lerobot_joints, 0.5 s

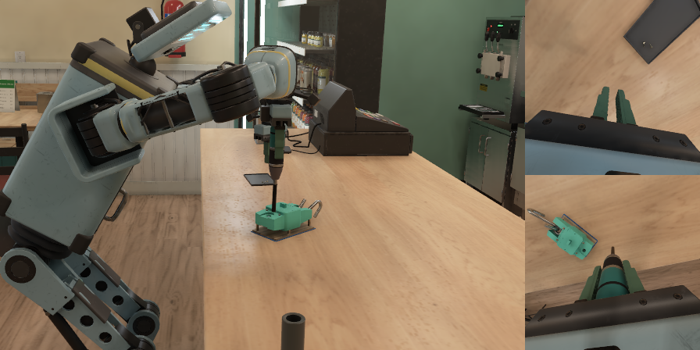R joints 142 36 -94 106 -70 94 -110, 468 -146 261, 0 0 -100, 1 -100 0, 36. L joints 112 63 -81 102 86 -93 -15, 508 376 119, 0 2 -100, 80 60 1, 14. Torso joints 363. Base. Camera 290 -1557 578, 10 96 -26, 100 -9 2
{"right_j1.pos": 142.2, "right_j2.pos": 36.2, "right_j3.pos": -93.7, "right_j4.pos": 106.4, "right_j5.pos": -70.4, "right_j6.pos": 93.9, "right_j7.pos": -110.1, "right_grip.pos": 33, "left_j1.pos": 112.1, "left_j2.pos": 63.5, "left_j3.pos": -80.6, "left_j4.pos": 101.6, "left_j5.pos": 86.1, "left_j6.pos": -93.2, "left_j7.pos": -15.3, "left_grip.pos": 13, "t1.pos": 362.6, "forward.pos": 0.0, "left.pos": 0.0, "turn_left.pos": 0.0}

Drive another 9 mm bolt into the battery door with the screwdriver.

{"right_j1.pos": 142.2, "right_j2.pos": 36.2, "right_j3.pos": -93.6, "right_j4.pos": 106.3, "right_j5.pos": -70.2, "right_j6.pos": 94.0, "right_j7.pos": -110.1, "right_grip.pos": 0, "left_j1.pos": 112.1, "left_j2.pos": 63.5, "left_j3.pos": -80.6, "left_j4.pos": 101.6, "left_j5.pos": 86.0, "left_j6.pos": -93.2, "left_j7.pos": -15.3, "left_grip.pos": 13, "t1.pos": 362.7, "forward.pos": 0.0, "left.pos": 12.3, "turn_left.pos": 0.0}
